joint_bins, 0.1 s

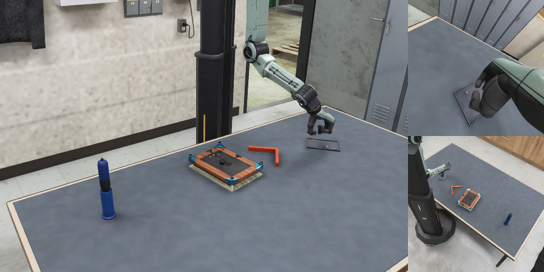R joints 28 -5 82 38 -75 -82, 416 -37 43, -9 6 -99, 69 72 -2, 2, tips 22 41 128, 24 72 130, 8 53 90, -14 48 79. Torso joints 842. Base. Camera 637 -1735 836, -38 81 -44, 90 43 1

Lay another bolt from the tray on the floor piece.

127 123 133 126 138 139 5 128 128 128 128 128 128 128 128 128 128 128 128 128 128 128 128
